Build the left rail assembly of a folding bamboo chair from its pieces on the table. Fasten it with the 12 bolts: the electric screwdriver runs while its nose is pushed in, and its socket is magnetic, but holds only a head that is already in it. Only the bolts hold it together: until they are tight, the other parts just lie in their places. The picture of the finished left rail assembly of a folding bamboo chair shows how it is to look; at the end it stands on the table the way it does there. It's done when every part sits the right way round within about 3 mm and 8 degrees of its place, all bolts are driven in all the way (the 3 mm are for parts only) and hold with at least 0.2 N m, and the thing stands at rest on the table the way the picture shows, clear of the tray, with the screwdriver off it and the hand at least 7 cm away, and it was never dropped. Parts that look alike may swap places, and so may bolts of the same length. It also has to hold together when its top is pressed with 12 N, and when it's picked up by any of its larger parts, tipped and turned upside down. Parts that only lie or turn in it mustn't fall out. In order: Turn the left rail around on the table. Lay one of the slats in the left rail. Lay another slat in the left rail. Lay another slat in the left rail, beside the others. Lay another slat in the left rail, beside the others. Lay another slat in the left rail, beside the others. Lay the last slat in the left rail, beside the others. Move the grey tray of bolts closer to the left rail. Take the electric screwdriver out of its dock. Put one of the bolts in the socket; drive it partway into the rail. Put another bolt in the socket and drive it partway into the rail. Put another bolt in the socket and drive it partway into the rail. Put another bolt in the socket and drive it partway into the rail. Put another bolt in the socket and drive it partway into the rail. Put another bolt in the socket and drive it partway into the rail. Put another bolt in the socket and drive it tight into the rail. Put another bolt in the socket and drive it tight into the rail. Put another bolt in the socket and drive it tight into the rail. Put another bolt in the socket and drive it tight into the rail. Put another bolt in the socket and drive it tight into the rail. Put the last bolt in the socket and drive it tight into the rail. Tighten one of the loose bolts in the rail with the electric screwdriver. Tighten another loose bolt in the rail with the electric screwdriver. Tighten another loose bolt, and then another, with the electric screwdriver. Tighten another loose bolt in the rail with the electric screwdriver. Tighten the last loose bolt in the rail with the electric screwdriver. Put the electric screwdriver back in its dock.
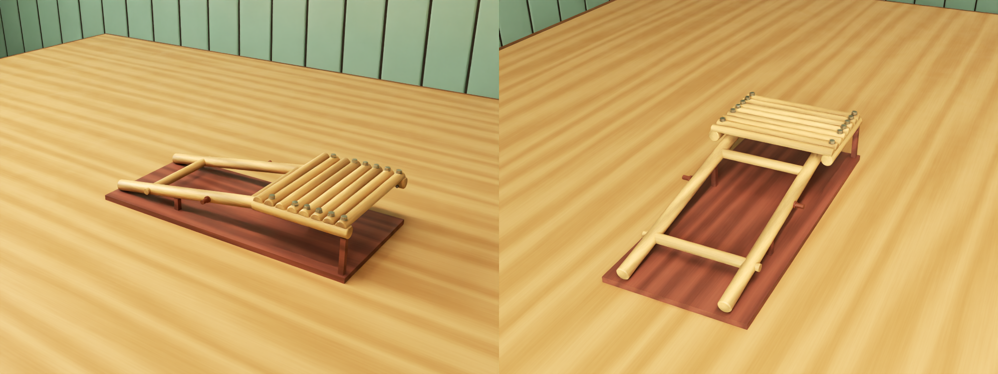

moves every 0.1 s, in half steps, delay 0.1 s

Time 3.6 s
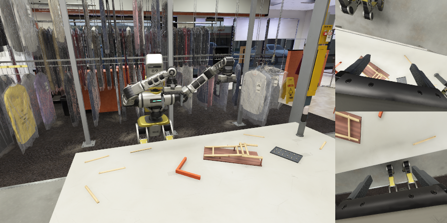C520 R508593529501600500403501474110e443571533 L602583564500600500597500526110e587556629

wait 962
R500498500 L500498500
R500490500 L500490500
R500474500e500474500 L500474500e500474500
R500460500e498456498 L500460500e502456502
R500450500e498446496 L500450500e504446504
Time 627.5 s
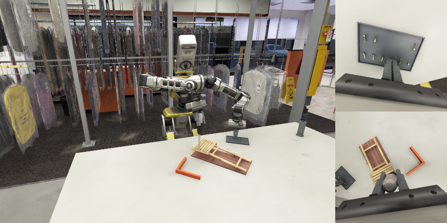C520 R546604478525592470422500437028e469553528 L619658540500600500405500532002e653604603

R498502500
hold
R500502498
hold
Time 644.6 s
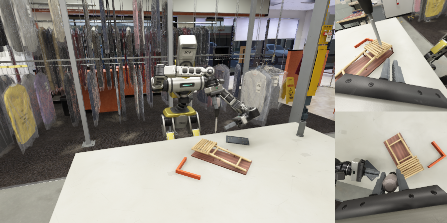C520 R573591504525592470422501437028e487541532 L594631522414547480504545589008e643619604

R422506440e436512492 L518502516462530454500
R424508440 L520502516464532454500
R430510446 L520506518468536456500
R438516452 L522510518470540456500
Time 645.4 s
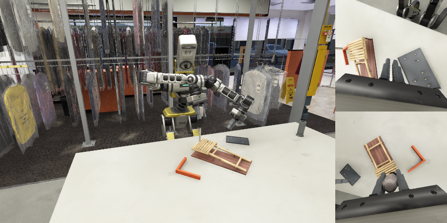C520 R547597483525592470422501437028e468548529 L602635529450586489577550540008e648610602

R480514486 L522528520486550460500
R488506490 L522526518490552460500
L522526518494554460500
L520524518496552464500
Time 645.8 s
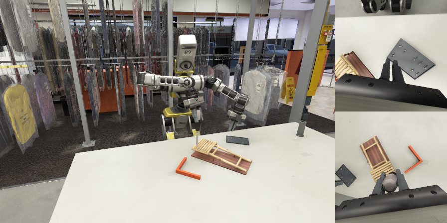C520 R543600480525592470422501437028e465550529 L607641533475597495597525501008e649607600

L518522516498546468500e510472488
L518516512500538474500e514464488
L514510508502526482500
L506506504502516490500
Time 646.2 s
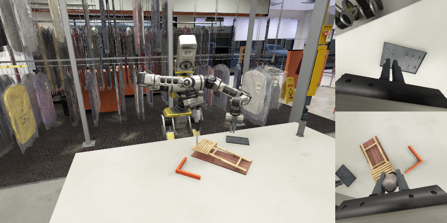C520 R544600480525592470422501437028e465550529 L611645536497600499595502469008e651602597

hold
hold
hold
hold
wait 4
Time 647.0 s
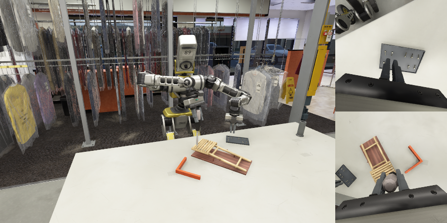C520 R544600480525592470422501437028e465550529 L611646537500600500593500464008e651601597

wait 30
L502502500
R500500500 L502514500
R500504500 L500528500500500498500
R500508500 L500542502
R500508500 L500550502498498500500
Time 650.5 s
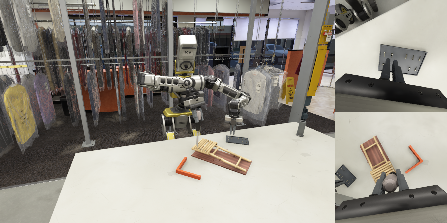C520 R544601480525592470422501437028e465550529 L612650537501600500593499464008e651602597

R500506500 L502540502
R500506500 L500524500
R498506500 L500512498
R500506500 L500506500
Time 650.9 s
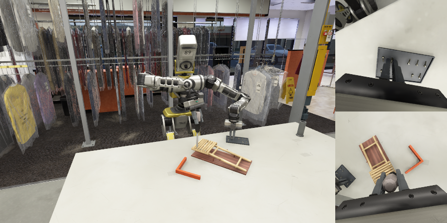C520 R544602480525592470422501437028e465551529 L612658537501600499594499465008e650605598

hold
L502504500
R500498500 L502504500500500500497
hold
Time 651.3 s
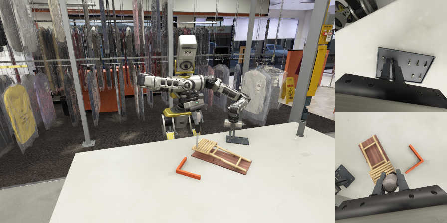C520 R544603480525592470422501437028e465552529 L612658537500600499594499465008e650605598

hold
L500504500500500500497
hold
hold
L502504500500500500504
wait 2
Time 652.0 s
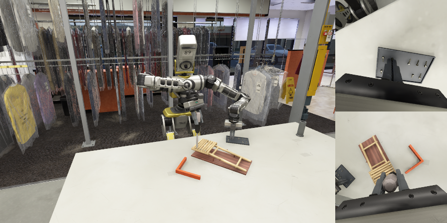C520 R544603480525592470422501437028e465552529 L612658537500600499594500465002e650605598

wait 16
R500500500
R498500500
R498500502
R498500502
hold
R500502500
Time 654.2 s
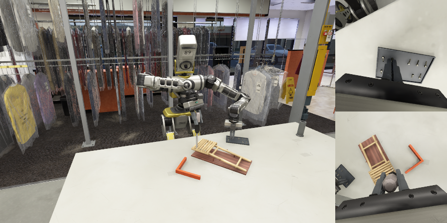C520 R543603480525592470422501437028e465552529 L612658537500600499594500465002e650605598

R500504500
R502504500
R502504500
hold
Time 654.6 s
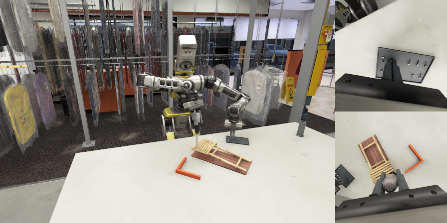C520 R543604480525592470422501437028e465552529 L612658537500600499594500465002e650605598

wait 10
R502504500
R504504500
R504504498
R504502498
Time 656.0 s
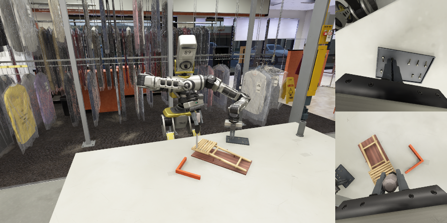C520 R544604480525592470422500437028e465552529 L612658537500600499594500465002e650605598

R504502500
R502502502
hold
R498502500
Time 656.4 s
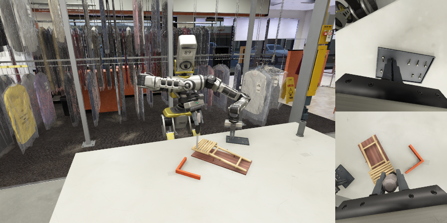C520 R544604480524592469422500437028e466552528 L612658537500600499594500465002e650605598

hold
R498502500
R498502498e502494502
hold
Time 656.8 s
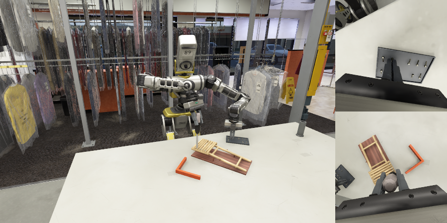C520 R543604480526592470422501437028e465552529 L612658537500600499594500465002e650605598

R502502496
hold
R502502498
hold
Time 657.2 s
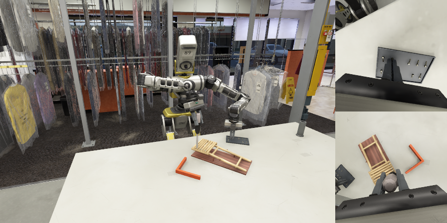C520 R544604480525592470422501437028e466551529 L612658537500600499594500465002e650605598

R502502500
hold
R500502500
hold
hold
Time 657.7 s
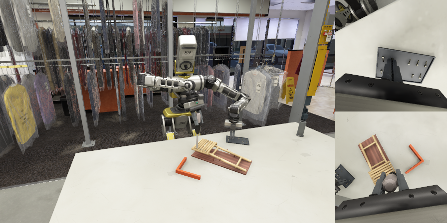C520 R544604480525592470422500437028e466551529 L612658537500600499594500465002e650605598

R500502500
hold
hold
hold
hold
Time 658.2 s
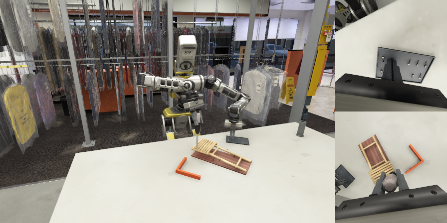C520 R544604480525592470422501437028e465551529 L612658537500600499594500465002e650605598

L500502500
R500504500 L500496500500494502500
R500506500 L498484498500486506500
R500508500 L492470492500474514500
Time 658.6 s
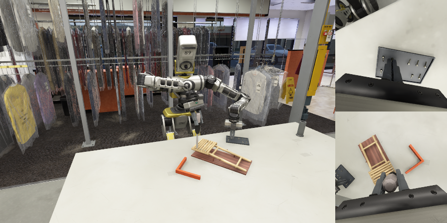C520 R544604480525592470422501437028e465551529 L612656537498600499595502470002e650605599

R500510500 L482464484500462520500
R500510500 L468468468502454524500
R500510498 L456476454504448528500
R500512498 L450482446506444530500
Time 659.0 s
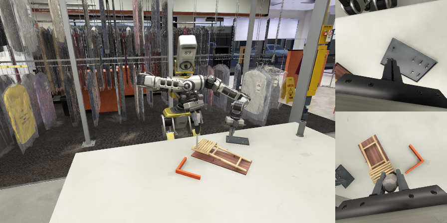C520 R544605480525592470422500437028e465552529 L606650532483599497599517499002e650605597

L448484444508444530500
L446482444510444530500
L444480444512446532500
L444482444516448534500
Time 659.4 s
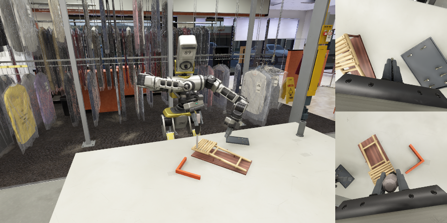C520 R544605480525592470422501437028e465552529 L595646519463593492583537541002e644609590

L446482444520448534500
L448482444524448534500
L448482444526452536500
L448482442528454536500
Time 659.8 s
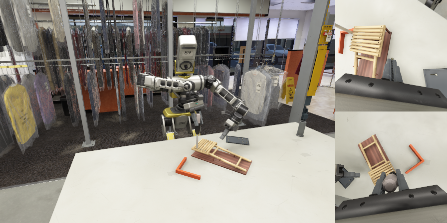C520 R544605480525592470422501437028e465552529 L581641505441579488543545578002e633612580

L448480444530456536500
L448480446532458536500
L446484450534458536500
L444494458536460538500
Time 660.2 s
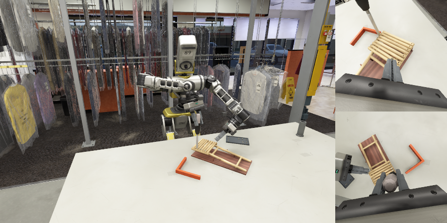C520 R544605480525592470422501437028e465552529 L570637493425564483503529596002e623613573

L446504468536466536500e450518488
L452512478532474530500
L460516486524480524500
L474516492514488514500
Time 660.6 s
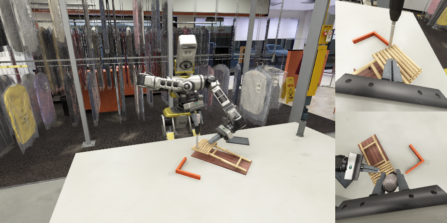C520 R544605480525592470422501437028e465552529 L560639488416550480480505598002e615616570

L484514496506494506500
L492512498
L496512498
L500510498
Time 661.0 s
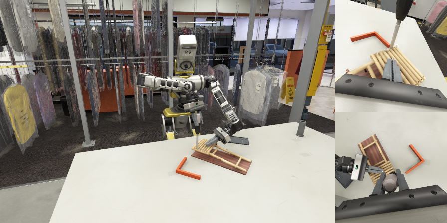C520 R544605480525592470422501437028e465552529 L557641487414547479476500597002e612618571

L500512500
hold
hold
hold
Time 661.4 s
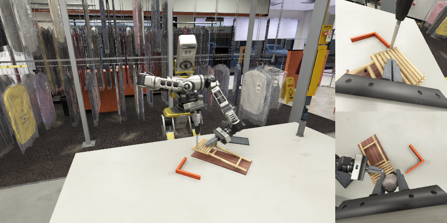C520 R544605480525592470422501437028e465552529 L557641487414546479476500597002e612618571

hold
hold
hold
hold
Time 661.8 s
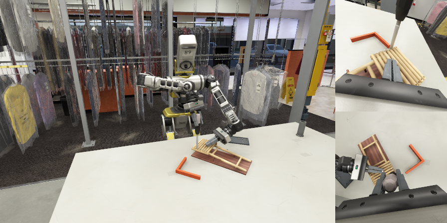C520 R544605480525592470422501437028e465552529 L557641487414546478476500597002e612618571

hold
R500504500
R500502500
R500498498
R500494498
R500480498
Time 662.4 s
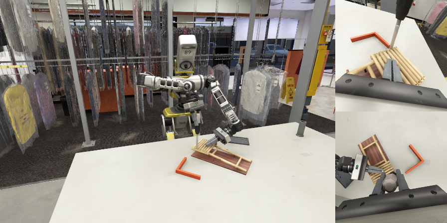C520 R544605480525592470422501437028e465552529 L557641487414546479476500597002e612618571

R500466500 L502510500
R506454502 L504504502
R512452506 L508496504500500498500
R524450518 L520488514498500502500
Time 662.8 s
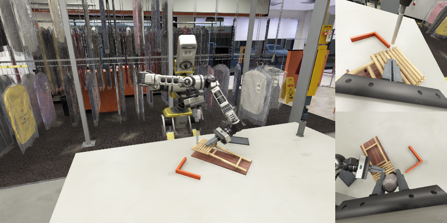C520 R544597480525592470422501437028e466549529 L557641487414547479476500597002e612618571

R536452532500500500500 L530478524496500510500
R552460544e536470506 L544480538496500518500
R564470554 L556482554494502526500
R570476558 L562484566494502528500
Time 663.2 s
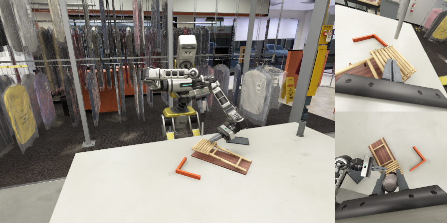C520 R554588488525592470422501437028e471544530 L565637494410538477475500597002e618621577

R572478560 L564482570494500528500
R568480558e556476512 L558482570494502524500
R566486556 L548482564496502518500
R560492550 L534484548498502514500
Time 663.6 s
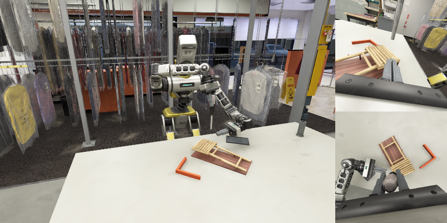C520 R571584503525592470422501437028e487538533 L579633511405518476476500597002e628629596

R556498544 L520488532498500508500
R546502536 L510494516498500504500
R538504530e536494510 L504498506
R526504520
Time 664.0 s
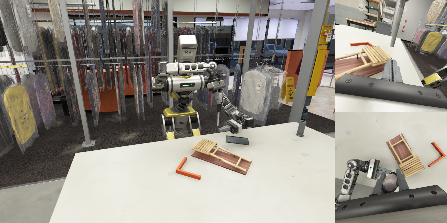C520 R582584512525592470422501437028e496537535 L582631516404513476476500597002e629630600

R516502514
hold
R502498502
hold
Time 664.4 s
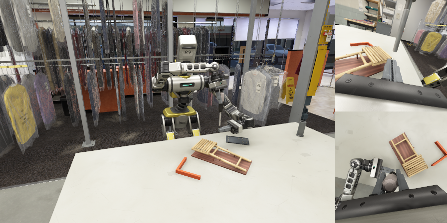C520 R584584514525592470422501437028e498537536 L582631516404513476476500597002e629630600

hold
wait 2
Le520486500
Le538470502
L500500500e542464500
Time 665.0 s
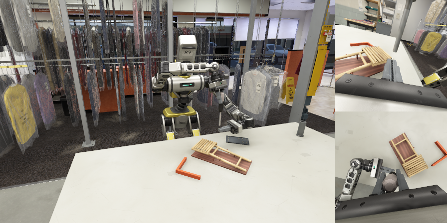C520 R584584514525592470422501437028e498537536 L582631515404513476476500597002e631629601

Le540464498
Le536464498
Le532464496
Le530462494
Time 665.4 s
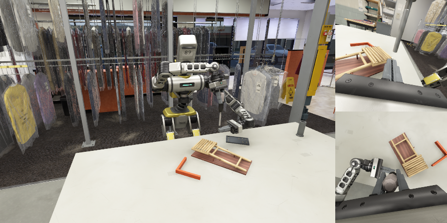C520 R584584514525592470422501437028e498537536 L582631515404513476476500597002e642619600

Le526462492
Le522464492
Le516472492
hold
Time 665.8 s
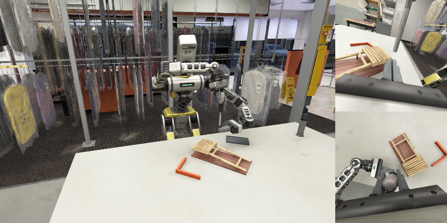C520 R584584514525592470422501437028e498537536 L582631515404513476476500597002e646613599

hold
hold
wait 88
R500502500
R500510500
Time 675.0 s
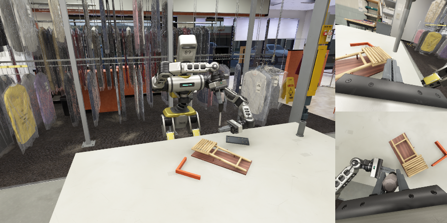C520 R584584514525592470422501437028e498537536 L582631515404513476476500597002e647611599

R500518500
R500520500
R500520500
R500514500
